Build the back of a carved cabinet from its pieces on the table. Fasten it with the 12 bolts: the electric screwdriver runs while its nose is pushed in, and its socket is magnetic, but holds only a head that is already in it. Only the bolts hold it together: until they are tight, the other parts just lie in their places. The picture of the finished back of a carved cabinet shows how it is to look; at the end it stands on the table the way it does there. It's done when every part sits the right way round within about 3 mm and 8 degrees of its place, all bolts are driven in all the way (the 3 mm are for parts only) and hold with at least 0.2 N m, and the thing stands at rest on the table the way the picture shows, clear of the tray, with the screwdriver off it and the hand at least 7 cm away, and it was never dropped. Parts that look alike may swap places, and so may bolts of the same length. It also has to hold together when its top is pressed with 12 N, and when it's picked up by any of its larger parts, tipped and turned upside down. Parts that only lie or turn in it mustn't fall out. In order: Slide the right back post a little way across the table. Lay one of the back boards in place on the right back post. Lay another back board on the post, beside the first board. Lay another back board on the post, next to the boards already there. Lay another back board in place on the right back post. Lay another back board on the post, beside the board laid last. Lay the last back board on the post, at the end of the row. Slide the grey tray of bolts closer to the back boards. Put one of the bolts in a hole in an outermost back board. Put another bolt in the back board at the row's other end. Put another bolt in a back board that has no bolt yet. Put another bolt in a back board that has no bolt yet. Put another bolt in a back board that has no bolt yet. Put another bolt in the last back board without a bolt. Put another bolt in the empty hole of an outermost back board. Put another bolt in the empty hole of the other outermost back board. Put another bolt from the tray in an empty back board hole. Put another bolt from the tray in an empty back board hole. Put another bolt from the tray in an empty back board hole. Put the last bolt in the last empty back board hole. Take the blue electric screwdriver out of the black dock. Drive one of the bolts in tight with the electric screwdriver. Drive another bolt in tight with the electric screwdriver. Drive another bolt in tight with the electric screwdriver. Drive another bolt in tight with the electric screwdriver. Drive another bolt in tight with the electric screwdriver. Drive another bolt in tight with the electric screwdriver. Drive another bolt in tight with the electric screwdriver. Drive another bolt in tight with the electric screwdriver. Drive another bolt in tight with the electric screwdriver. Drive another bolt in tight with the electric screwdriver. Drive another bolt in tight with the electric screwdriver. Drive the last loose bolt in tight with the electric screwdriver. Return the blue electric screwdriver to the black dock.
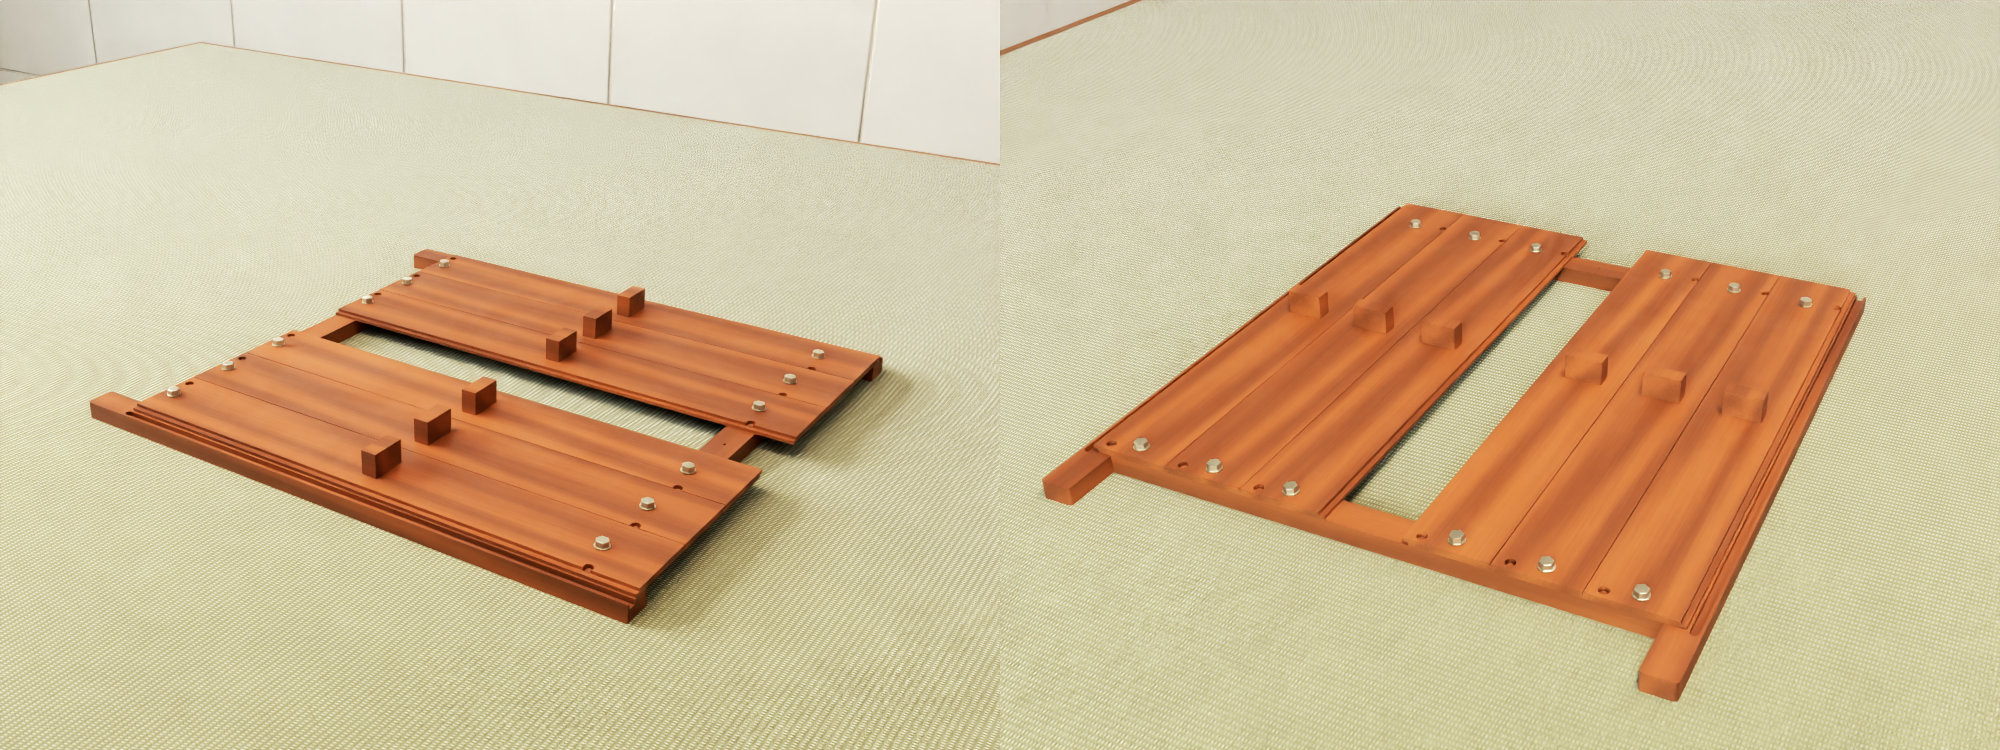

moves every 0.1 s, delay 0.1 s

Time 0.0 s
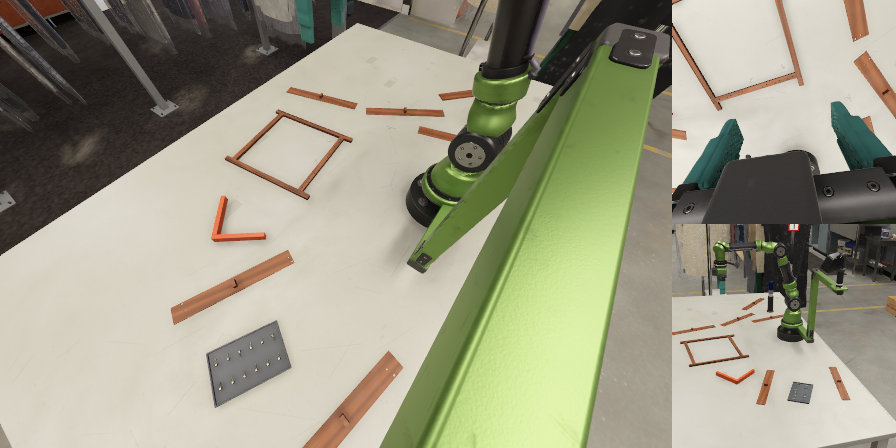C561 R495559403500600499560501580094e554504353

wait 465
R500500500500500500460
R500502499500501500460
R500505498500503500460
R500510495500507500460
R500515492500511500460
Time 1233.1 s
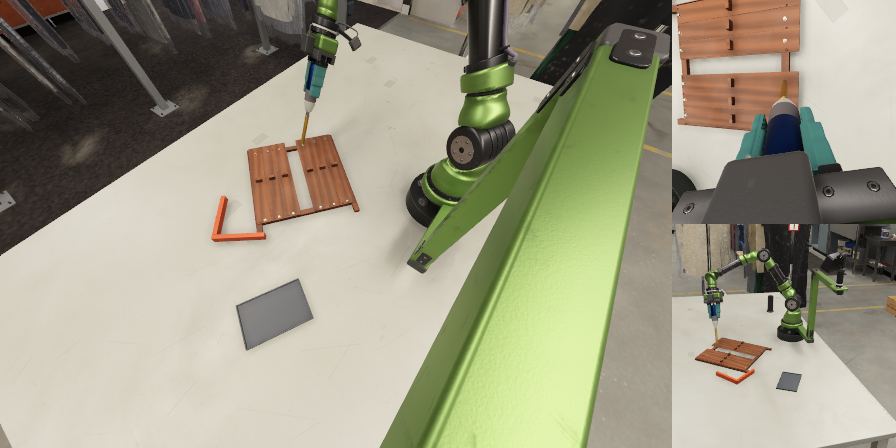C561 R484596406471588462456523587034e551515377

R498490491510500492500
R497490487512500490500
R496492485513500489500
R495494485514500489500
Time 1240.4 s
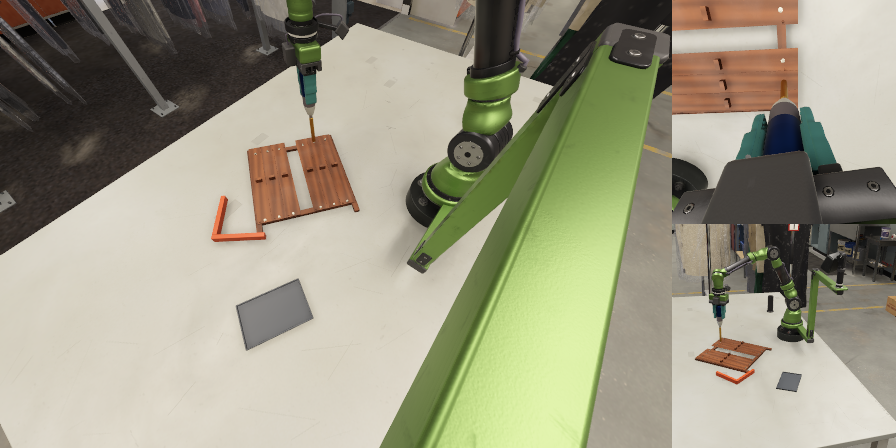C561 R484593396498600498460501592034e547508360

R500504500
R500505500
R500505500
R500505500
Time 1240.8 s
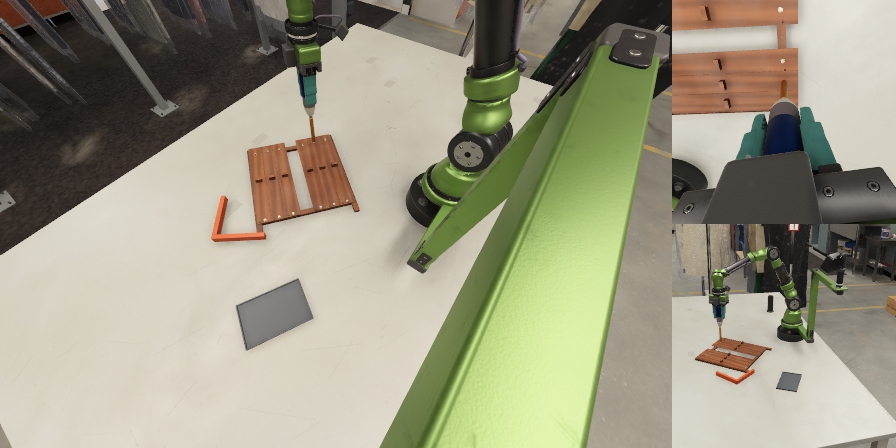C561 R483593396498600497460502592034e547508360

R500504500
R500504500
hold
R500504500
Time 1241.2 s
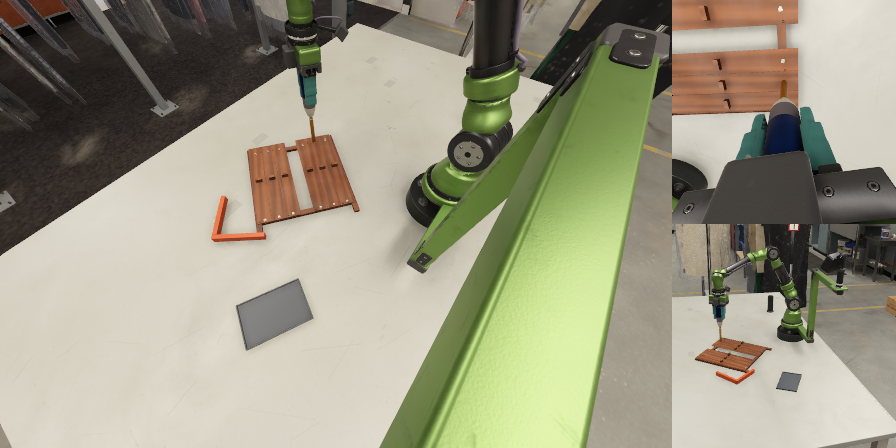C561 R483594396499600497460502592034e547508360

hold
hold
R500504500
hold
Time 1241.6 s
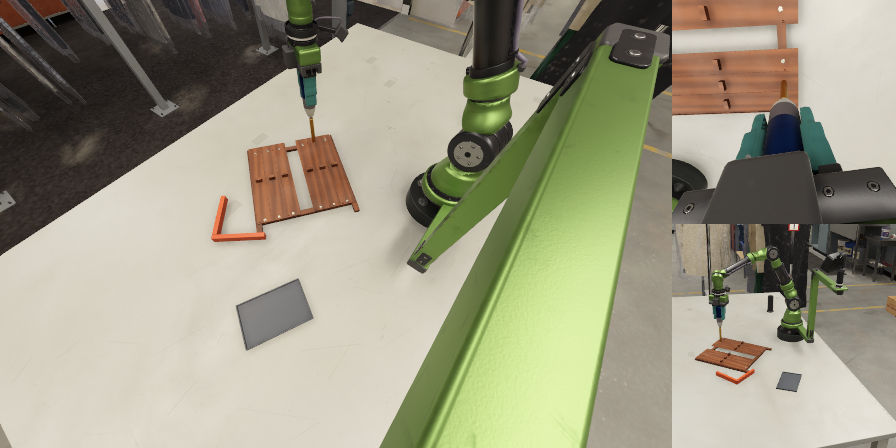C561 R483594396499600497460502592034e547509360

hold
R500504500
hold
hold
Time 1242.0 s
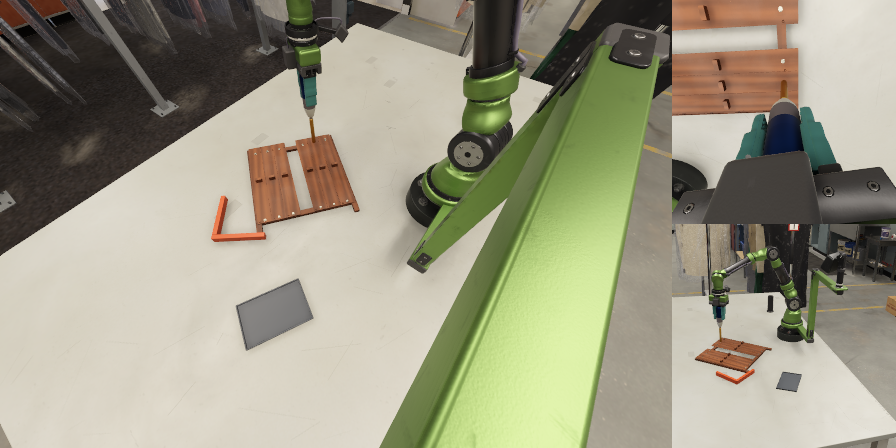C561 R483594396499600497460502592034e547509360

R500504500
hold
R500504500
hold
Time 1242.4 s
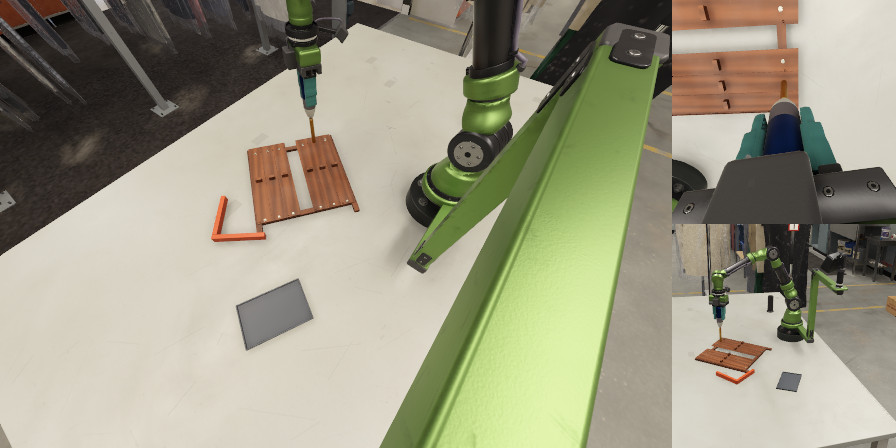C561 R483594396499600497460502592034e547509360

R500504500
hold
R500504500
hold
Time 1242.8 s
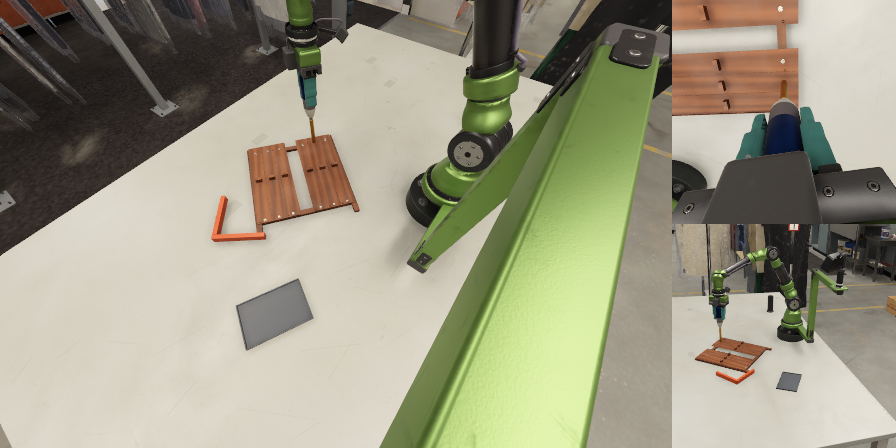C561 R483595396499600497460502592034e547509360

R500504500
hold
R500505500
hold
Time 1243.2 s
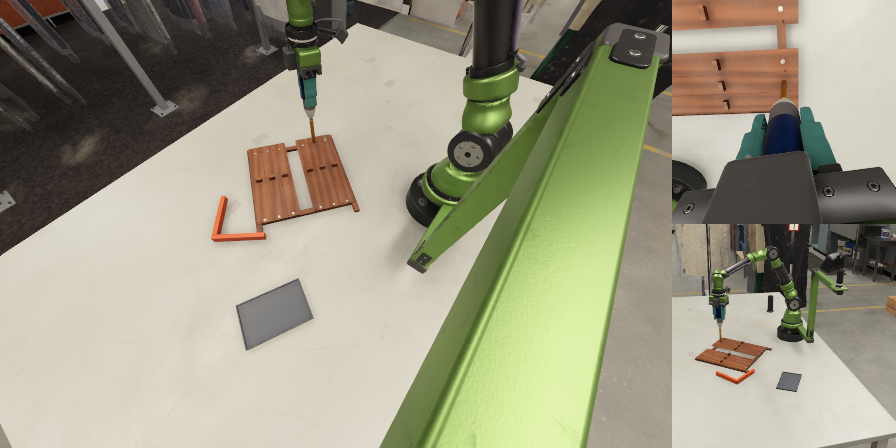C561 R483595396499600497460502592034e547509360

hold
hold
hold
hold
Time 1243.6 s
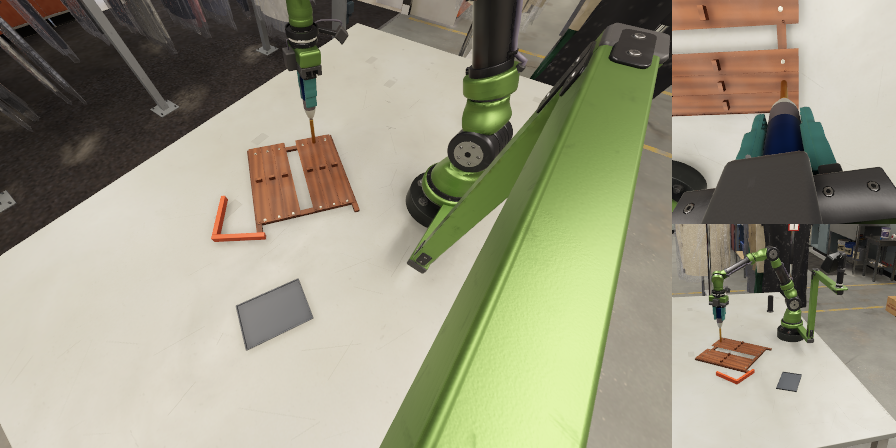C561 R483595396499600497460502591034e547509360

hold
hold
hold
hold
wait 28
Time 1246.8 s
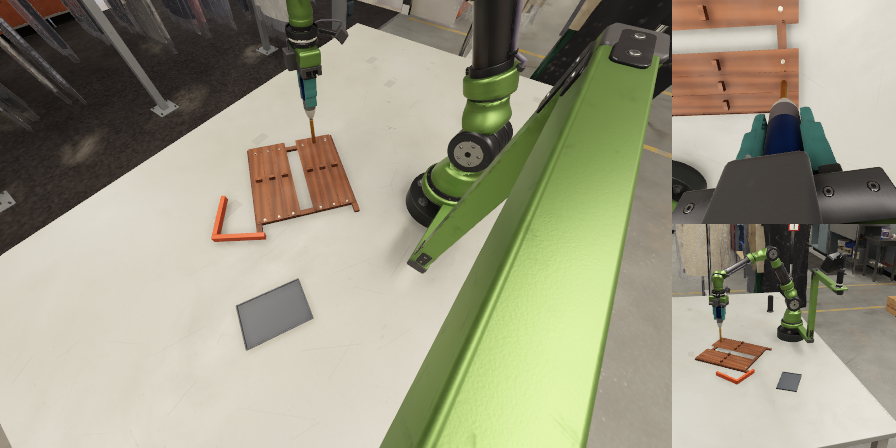C561 R483595396499600497460502592034e547509360

hold
hold
hold
hold
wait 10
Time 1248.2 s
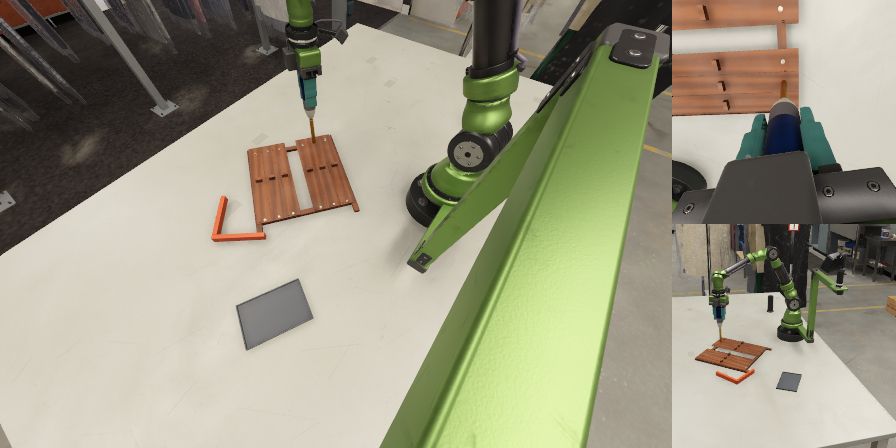C561 R483595396499600497460502592034e547509360

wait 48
R500502500
R498500499501500499500
R492499497503500494500
R486501495505500489500
